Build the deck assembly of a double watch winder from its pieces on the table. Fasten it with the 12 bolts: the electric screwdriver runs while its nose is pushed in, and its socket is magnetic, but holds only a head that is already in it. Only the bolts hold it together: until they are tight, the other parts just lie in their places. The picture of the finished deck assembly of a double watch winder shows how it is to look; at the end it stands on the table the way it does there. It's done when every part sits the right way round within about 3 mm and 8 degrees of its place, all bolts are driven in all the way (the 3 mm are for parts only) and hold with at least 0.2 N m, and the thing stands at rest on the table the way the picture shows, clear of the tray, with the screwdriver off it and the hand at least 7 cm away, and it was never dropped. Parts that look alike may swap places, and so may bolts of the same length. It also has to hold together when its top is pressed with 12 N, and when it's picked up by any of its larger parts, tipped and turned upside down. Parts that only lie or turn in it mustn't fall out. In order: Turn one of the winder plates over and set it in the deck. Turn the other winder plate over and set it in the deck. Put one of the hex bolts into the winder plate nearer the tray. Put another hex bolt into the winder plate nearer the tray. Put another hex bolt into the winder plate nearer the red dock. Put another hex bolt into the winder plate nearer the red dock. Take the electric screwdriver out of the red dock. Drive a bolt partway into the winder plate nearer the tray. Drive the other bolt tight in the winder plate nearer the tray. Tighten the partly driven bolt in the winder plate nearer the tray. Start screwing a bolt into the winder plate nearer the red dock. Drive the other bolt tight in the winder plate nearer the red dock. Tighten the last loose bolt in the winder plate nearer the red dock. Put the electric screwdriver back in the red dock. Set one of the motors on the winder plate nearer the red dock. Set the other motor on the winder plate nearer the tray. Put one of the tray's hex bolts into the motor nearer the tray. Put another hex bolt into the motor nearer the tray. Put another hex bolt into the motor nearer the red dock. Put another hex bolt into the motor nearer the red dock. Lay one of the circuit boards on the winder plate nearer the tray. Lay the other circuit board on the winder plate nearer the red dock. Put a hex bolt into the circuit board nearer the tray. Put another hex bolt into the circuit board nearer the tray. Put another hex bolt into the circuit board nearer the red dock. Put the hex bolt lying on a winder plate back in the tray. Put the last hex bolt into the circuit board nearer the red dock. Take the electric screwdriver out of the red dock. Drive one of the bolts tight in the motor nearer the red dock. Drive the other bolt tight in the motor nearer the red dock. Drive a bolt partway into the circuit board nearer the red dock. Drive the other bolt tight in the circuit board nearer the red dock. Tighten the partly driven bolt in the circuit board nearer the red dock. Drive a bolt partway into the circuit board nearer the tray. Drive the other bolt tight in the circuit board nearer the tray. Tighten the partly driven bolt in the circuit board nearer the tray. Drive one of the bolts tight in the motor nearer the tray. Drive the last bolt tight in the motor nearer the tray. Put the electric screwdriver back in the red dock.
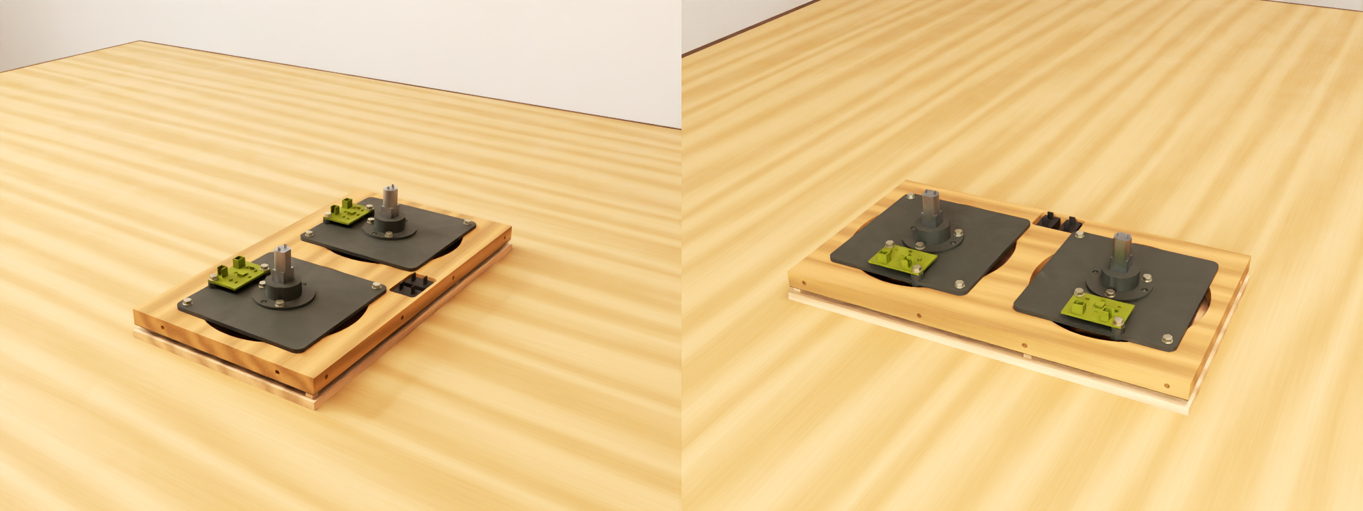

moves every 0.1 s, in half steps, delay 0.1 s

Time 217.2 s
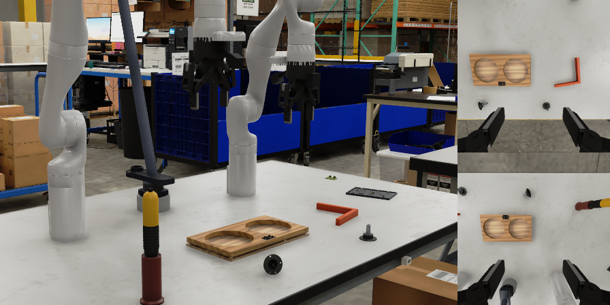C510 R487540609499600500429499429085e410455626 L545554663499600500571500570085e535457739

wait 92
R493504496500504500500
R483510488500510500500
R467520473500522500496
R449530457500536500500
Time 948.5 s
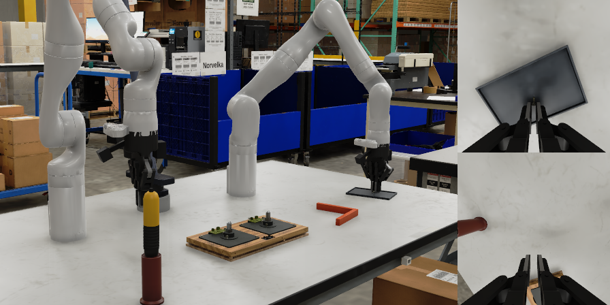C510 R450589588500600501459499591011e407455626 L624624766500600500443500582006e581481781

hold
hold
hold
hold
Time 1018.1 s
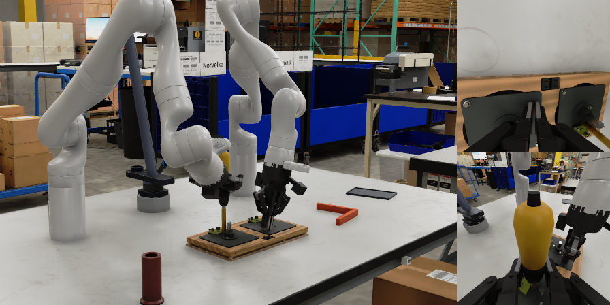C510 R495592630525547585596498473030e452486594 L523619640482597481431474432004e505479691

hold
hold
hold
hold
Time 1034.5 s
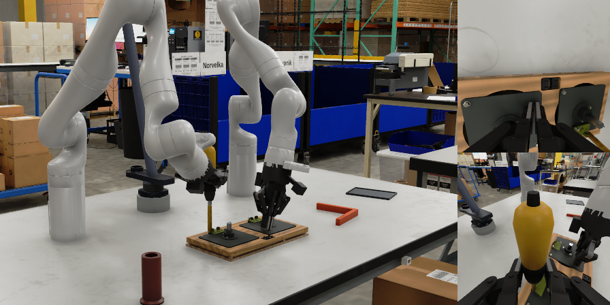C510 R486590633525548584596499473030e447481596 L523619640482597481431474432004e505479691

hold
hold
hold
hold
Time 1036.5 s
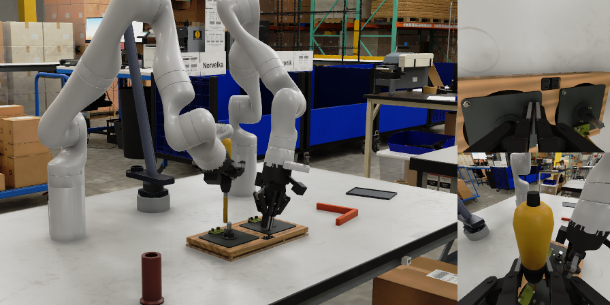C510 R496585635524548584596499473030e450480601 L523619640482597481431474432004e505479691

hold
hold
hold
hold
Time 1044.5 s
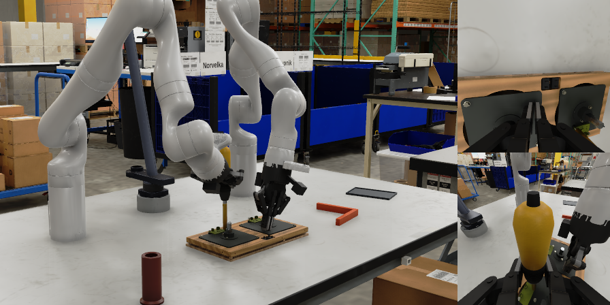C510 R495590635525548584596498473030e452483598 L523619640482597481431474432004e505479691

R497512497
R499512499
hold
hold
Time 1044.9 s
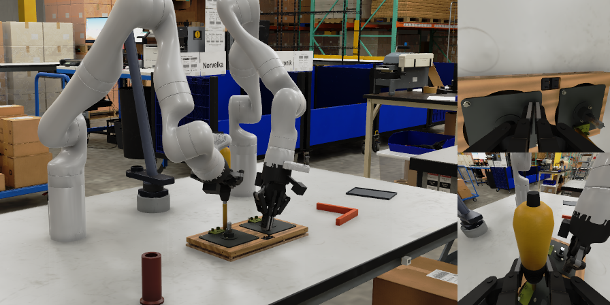C510 R496590635525547585596498473030e452484598 L523619640482597481431474432004e505479691

R499512499
hold
R499512499
hold
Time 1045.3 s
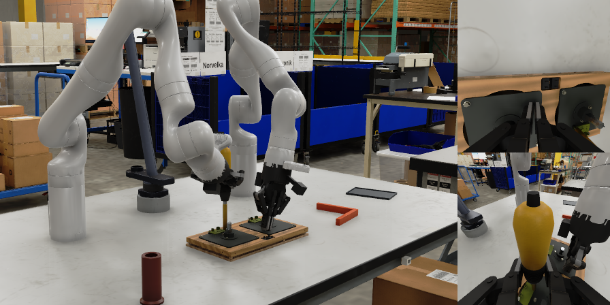C510 R496591635525547585596499473030e452484598 L523619640482597481431474432004e505479691

hold
R497514497
hold
hold
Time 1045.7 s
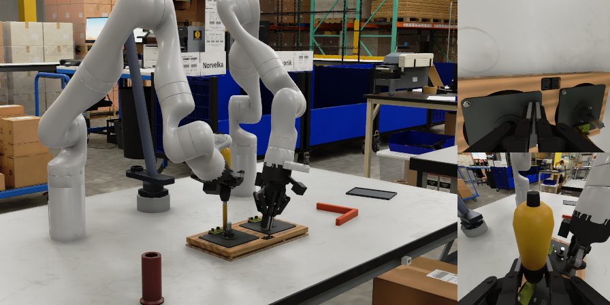C510 R496591635525547585596498473030e452484597 L523619640482597481431474432004e505479691

hold
hold
hold
hold
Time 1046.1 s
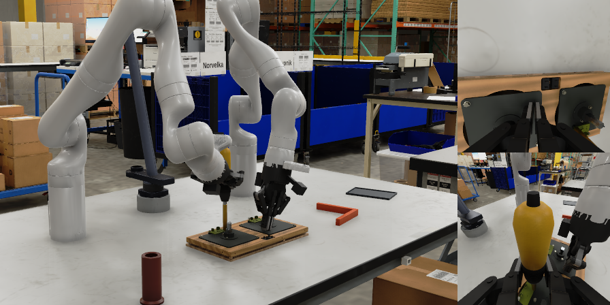C510 R496591635525547585596498473030e452484597 L523619640482597481431474432004e505479691

hold
hold
hold
hold
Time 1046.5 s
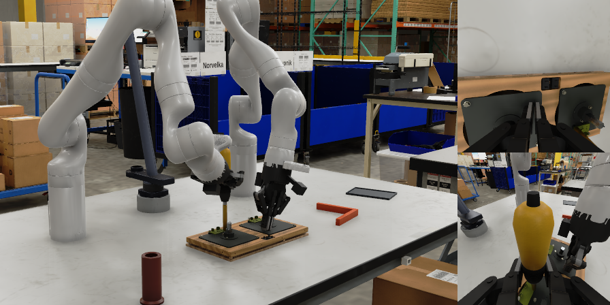C510 R496591635525547585596498473030e452484597 L523619640482597481431474432004e505479691

hold
hold
hold
hold
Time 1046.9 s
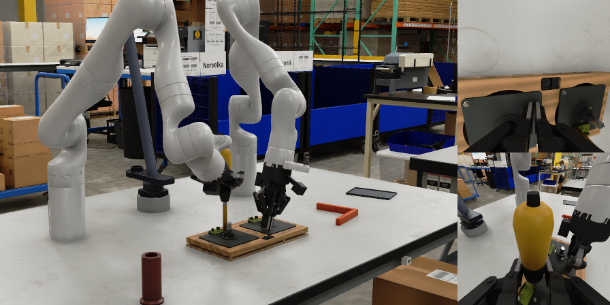C510 R496591635525547585596498473030e452484597 L523619640482597481431474432004e505479691

hold
hold
hold
hold
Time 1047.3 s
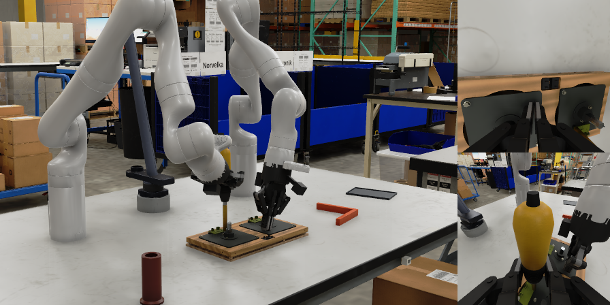C510 R496591635525547585596498473030e452484597 L523619640482597481431474432004e505479691

hold
hold
hold
hold
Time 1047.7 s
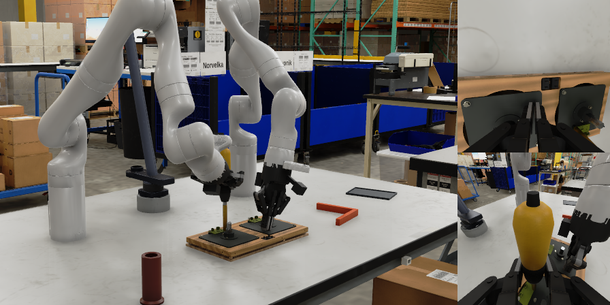C510 R496591635525547585596498473030e452484597 L523619640482597481431474432004e505479691

hold
hold
hold
hold
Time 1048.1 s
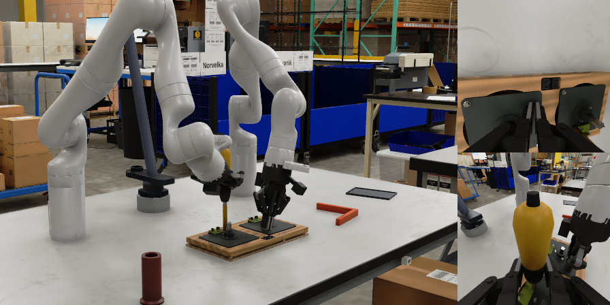C510 R496591635525547585596498473030e452484597 L523619640482597481431474432004e505479691

hold
hold
hold
hold
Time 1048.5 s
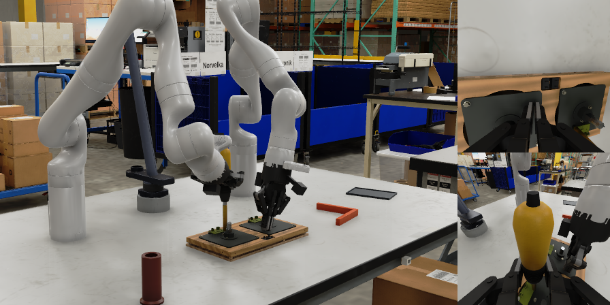C510 R496591635525547585596498473030e452484597 L523619640482597481431474432004e505479691

hold
hold
hold
hold
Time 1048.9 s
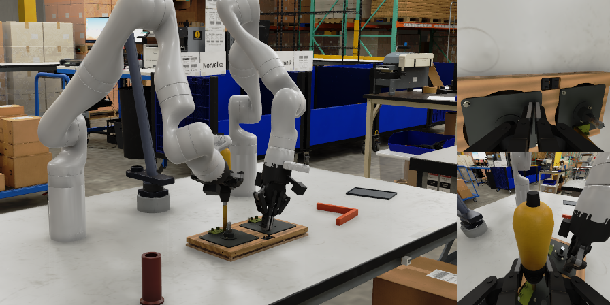C510 R496591635525547585596498473030e452484597 L523619640482597481431474432004e505479691

hold
hold
hold
hold
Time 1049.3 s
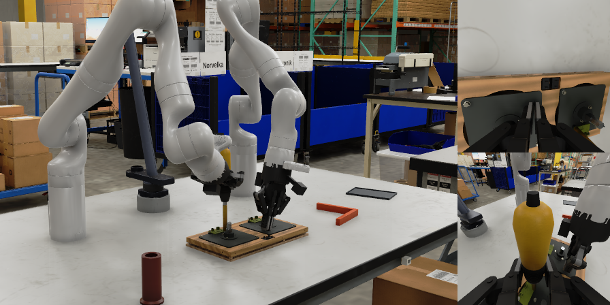C510 R496591635525547585596498473030e452484597 L523619640482597481431474432004e505479691

hold
hold
hold
hold
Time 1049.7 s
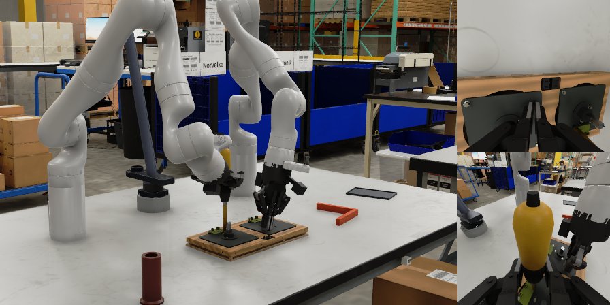C510 R496591635525547585596498473030e452484597 L523619640482597481431474432004e505479691

hold
hold
hold
hold
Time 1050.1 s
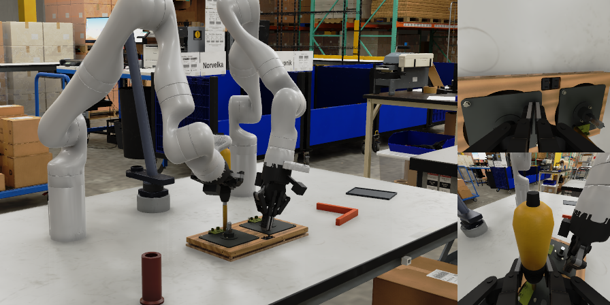C510 R496591635525547585596498473030e452484597 L523619640482597481431474432004e505479691

hold
hold
hold
R499508499
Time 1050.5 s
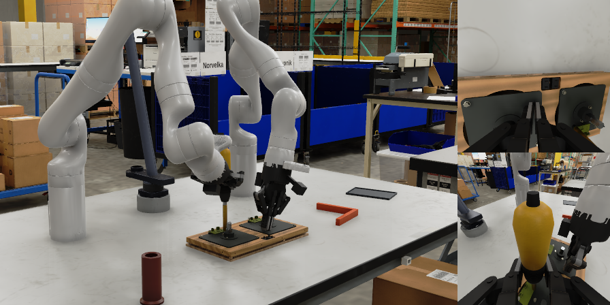C510 R496591635525547585596498473030e452484597 L523619640482597481431474432004e505479691

R499504499
R499494499
R497486497
R492480497
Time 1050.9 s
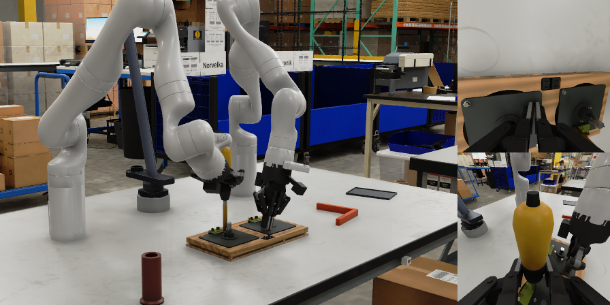C510 R496590635525548584596499473030e452483598 L523619640482597481431474432004e505479691

R482468495
R471470492
R459480489
R462490492
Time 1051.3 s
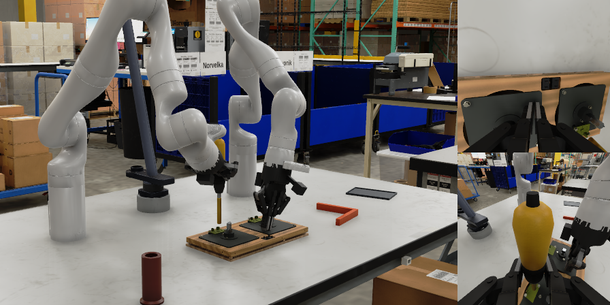C510 R489584634525549584596499472030e446478600 L523619640482597481431474432004e505479691

R477498496
R490502498
R496504498
hold
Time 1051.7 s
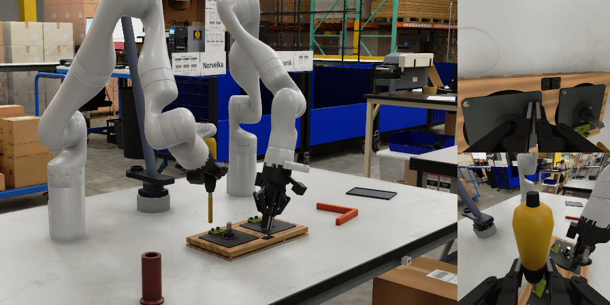C510 R486585633525548584596499472030e445478599 L523619640482597481431474432004e505479691

hold
R500500500
hold
hold
